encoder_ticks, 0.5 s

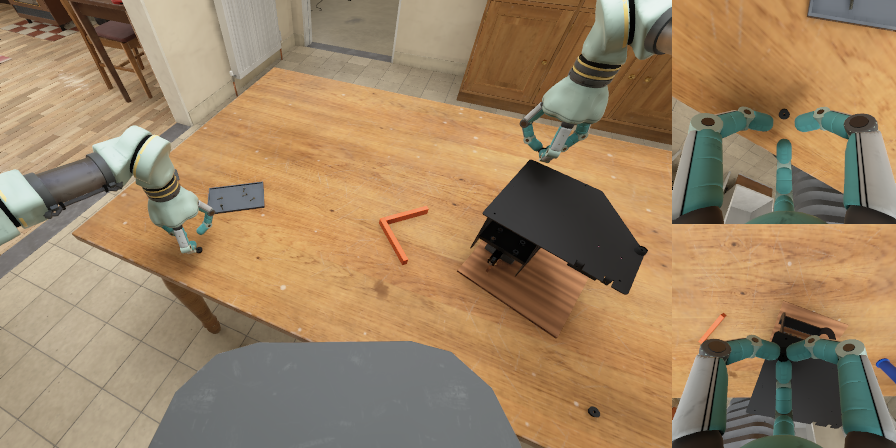R joints 107 42 -117 58 -103 101 -55, 601 -414 223, 0 0 -100, -81 -58 1, 9, tips 0 -14 131, 10 6 130, -11 6 130. L joints 73 48 -86 85 -130 96 -34, 535 318 43, 0 -1 -100, 73 -69 0, 28, tips 0 22 133, 19 -11 133, -19 -11 133. Torso joints 349. Base. Camera 104 -1 618, 63 -1 -77, -1 -100 0
3263,2531,722,2712,879,3198,1426,9,0,-14,131,10,6,130,-11,6,130,2874,2589,1071,3019,570,3139,1661,28,0,22,133,19,-11,133,-19,-11,133,349,0,0,2048

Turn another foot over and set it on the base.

3262,2532,723,2715,878,3195,1430,0,0,-10,128,7,5,128,-7,4,127,2870,2588,1071,3019,567,3133,1664,28,0,22,133,19,-11,133,-18,-11,133,349,0,0,2048
